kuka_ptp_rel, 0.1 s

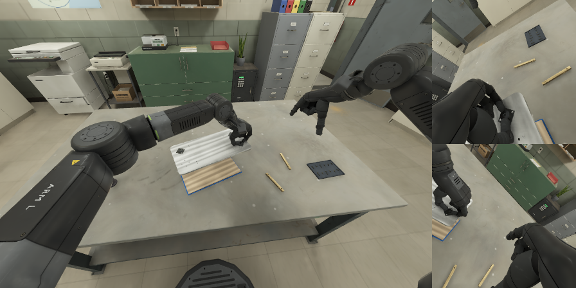R joints 79 72 -48 106 83 -83 16, 472 -361 1091, 1 0 -100, 97 26 1, 71, tips 15 -12 123, 15 105 124, 6 43 74, -10 40 66, -21 39 60. L joints 91 -1 -88 63 89 -53 -2, 535 -170 950, 0 0 -100, -42 91 0, 5, tips 17 -32 107, 18 -60 108, 7 -45 63, -10 -43 56, -22 -42 51. Torso joints 276. Base. Head -7 40. Camera 103 -13 1371, 72 -9 -69, -12 -99 0

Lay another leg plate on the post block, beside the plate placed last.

L: GRIP(7.0)
L: SET_thumb({thumb_x 0.0, thumb_y 1.6, thumb_z 0.1})
L: SET_index({index_x 0.0, index_y -2.0, index_z 0.4})
